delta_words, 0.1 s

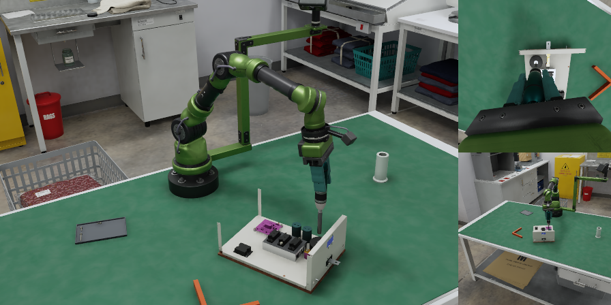R 207 678 1129, 14 99 -7, -45 0 -89, 32. Camera 905, -2 46 89, 100 4 0

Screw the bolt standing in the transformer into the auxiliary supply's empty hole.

R left 2 up 5 away 1 close 32
